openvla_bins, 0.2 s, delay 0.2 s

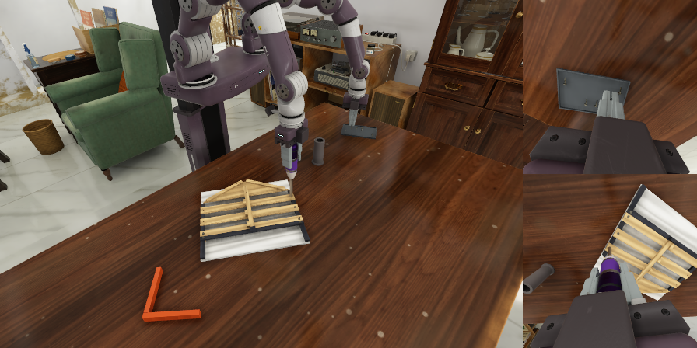R 90 -42 826, 7 78 62, -65 51 -57, 35. L 395 -227 1210, 5 79 61, -93 -18 31, 2. Base. Camera 1423, -5 -78 -63

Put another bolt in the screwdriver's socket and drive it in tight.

128 126 126 128 128 128 0 128 128 128 128 128 128 0 128 128 128
